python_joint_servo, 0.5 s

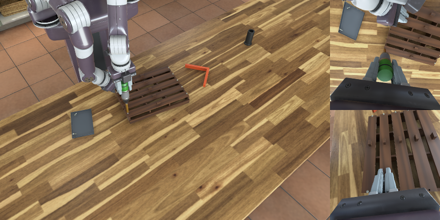R joints -10 55 43 94 113 46 -17, 316 8 61, 0 67 -74, 100 0 0, 8. L joints -30 46 16 78 2 42 28, 462 -45 212, -4 0 -100, 0 100 0, 33. Torso joints 801. Base. Camera 1205 -315 1022, -54 34 -77, 52 85 1
right.servo_j([-0.183, 0.958, 0.755, 1.643, 1.968, 0.801, -0.297])
right.gripper.move(0.008)
left.servo_j([-0.518, 0.796, 0.282, 1.360, 0.034, 0.739, 0.487])
left.gripper.move(0.033)
torso.move(0.801)
base.move(0.000, 0.000, 0.000)

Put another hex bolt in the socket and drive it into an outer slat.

right.servo_j([-0.185, 0.961, 0.755, 1.639, 1.972, 0.799, -0.298])
right.gripper.move(0.009)
left.servo_j([-0.517, 0.807, 0.283, 1.352, 0.034, 0.736, 0.487])
left.gripper.move(0.000)
